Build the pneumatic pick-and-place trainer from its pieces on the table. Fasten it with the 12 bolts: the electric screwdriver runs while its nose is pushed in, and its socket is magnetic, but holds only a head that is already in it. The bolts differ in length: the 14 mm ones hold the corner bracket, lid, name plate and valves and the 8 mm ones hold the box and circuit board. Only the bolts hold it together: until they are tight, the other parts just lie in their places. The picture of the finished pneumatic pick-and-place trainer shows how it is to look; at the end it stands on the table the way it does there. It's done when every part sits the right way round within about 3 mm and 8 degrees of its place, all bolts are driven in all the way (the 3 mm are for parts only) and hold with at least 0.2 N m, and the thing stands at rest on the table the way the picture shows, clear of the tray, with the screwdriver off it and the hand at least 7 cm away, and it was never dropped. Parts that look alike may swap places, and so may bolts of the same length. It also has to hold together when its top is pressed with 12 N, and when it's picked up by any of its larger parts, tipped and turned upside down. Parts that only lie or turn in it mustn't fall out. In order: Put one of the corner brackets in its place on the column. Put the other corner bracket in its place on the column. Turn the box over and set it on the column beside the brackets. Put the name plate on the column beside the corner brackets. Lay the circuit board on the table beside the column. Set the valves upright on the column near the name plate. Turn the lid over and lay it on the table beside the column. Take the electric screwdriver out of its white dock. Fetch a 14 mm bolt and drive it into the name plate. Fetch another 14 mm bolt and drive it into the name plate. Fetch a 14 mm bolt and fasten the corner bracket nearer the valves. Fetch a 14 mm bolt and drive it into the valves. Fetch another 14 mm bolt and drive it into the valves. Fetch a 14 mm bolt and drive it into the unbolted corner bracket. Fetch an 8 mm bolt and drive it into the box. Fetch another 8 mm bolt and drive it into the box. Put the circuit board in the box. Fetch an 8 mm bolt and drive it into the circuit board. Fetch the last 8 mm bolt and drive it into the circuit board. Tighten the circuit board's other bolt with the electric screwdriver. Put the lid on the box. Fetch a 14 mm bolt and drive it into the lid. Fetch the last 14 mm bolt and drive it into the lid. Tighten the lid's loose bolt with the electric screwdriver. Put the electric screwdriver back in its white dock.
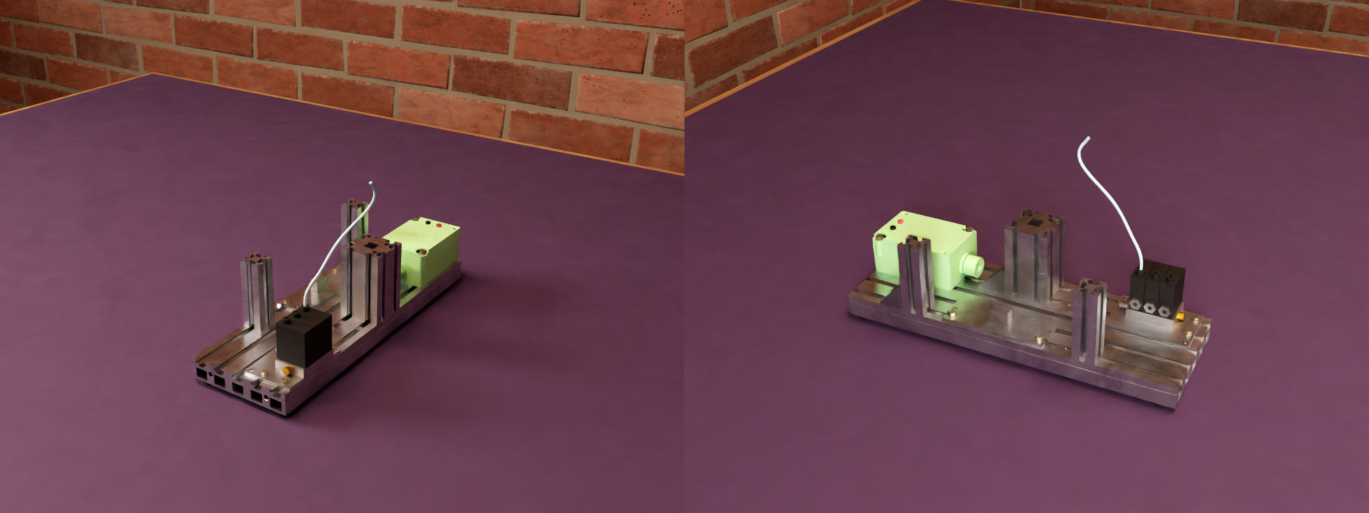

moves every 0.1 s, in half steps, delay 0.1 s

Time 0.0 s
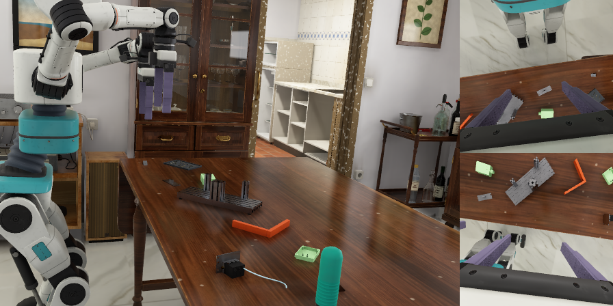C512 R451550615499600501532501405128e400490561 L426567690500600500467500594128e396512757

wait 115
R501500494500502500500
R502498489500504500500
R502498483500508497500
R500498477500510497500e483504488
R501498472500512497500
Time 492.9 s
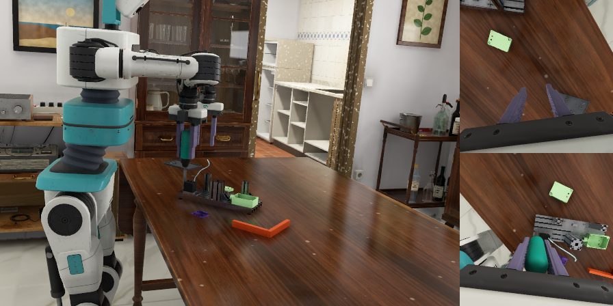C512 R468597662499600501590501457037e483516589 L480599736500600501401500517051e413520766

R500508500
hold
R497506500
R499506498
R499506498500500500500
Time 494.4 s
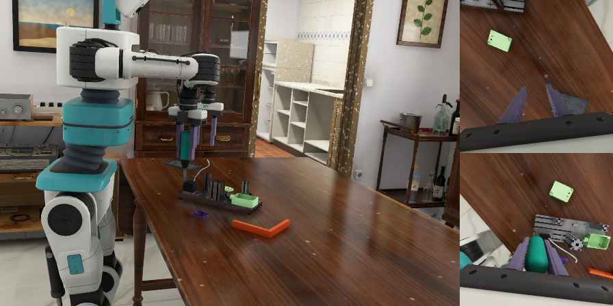C512 R468598662499600501590501456037e483517589 L480599736500600501401500517051e413520766

hold
R499506498
hold
R500506497
hold
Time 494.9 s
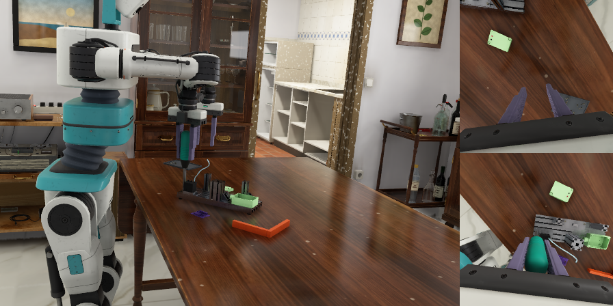C512 R468598662500600501590501457037e483517589 L480600736500600501401500517051e413520766

R500506500
hold
hold
hold
hold
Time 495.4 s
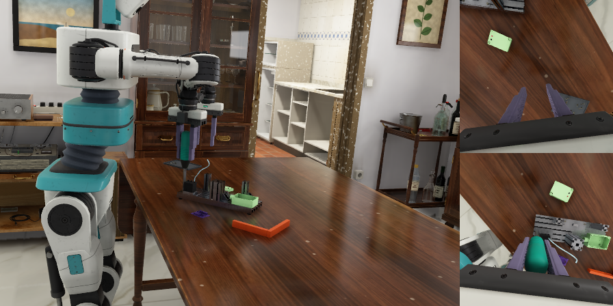C512 R468598662499600501590501457037e483517589 L480600736500600501401500517051e413520766

hold
R499504498
R499498498
R499494498
hold
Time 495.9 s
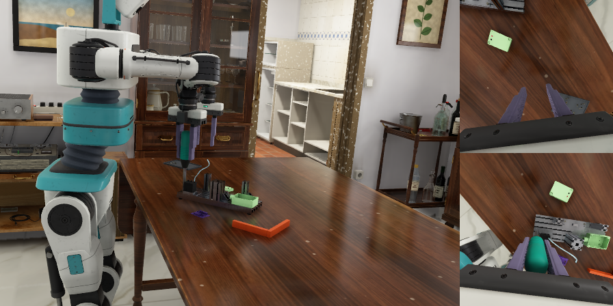C512 R468598662500600501590501457037e483517589 L480600736500600501401500517051e413520766

R500496500
hold
hold
hold
hold
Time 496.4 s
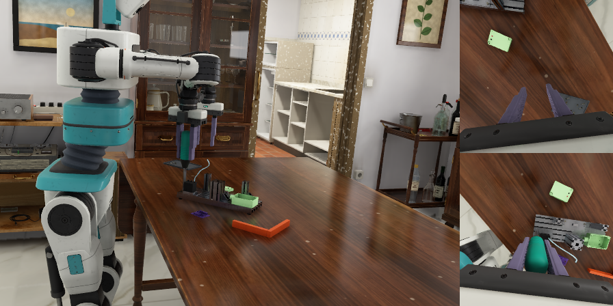C512 R468598662499600501590501456037e483517589 L480600736500600501401500517051e413520766

hold
hold
R500500500
R499508498
R499512498
hold
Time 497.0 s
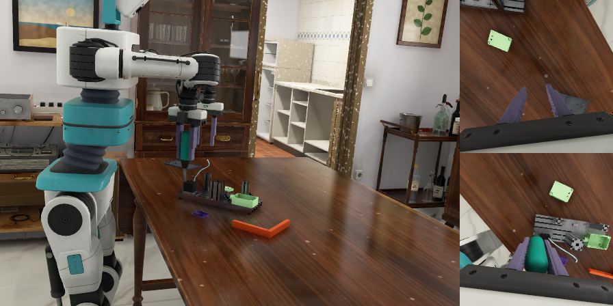C512 R468599662500600501590501457037e483517589 L480599736500600501401500517051e413520766

R500508500
hold
hold
hold
hold
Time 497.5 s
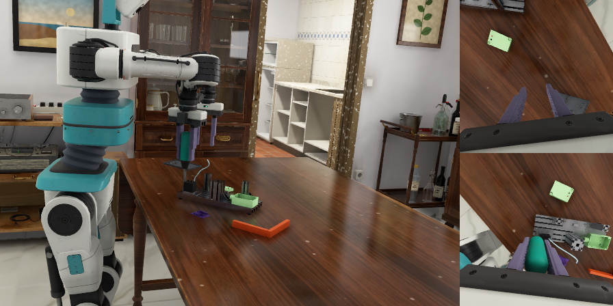C512 R468599662499600501590501456037e483517589 L480600736500600501401500517051e413520766

R499508498
hold
hold
hold
R500508500
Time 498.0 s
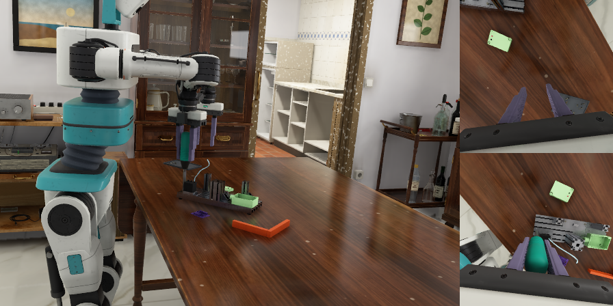C512 R468599662500600501590501457037e483517589 L480600736500600501401500517051e413520766

hold
hold
R499508498
hold
hold
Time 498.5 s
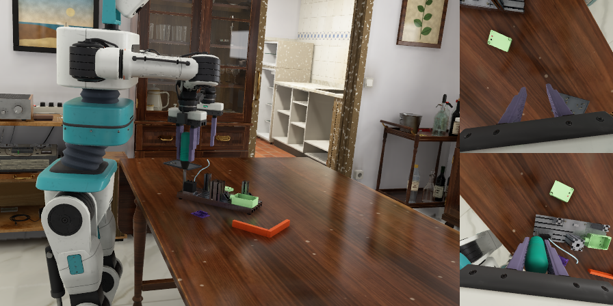C512 R468599662500600501590501457037e483517589 L480599736500600501401500517051e413520766

hold
R500508500
hold
hold
R499508498
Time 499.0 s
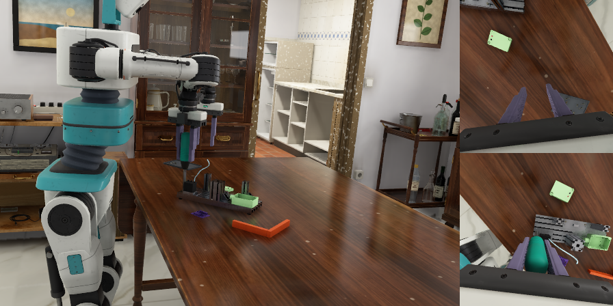C512 R468599662500600501590501457037e483517589 L480599736500600501401500517051e413520766

hold
hold
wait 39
R499498498 L502498496500498500500
R499480498 L507494490500496500500
R500460497 L515492476500490500503
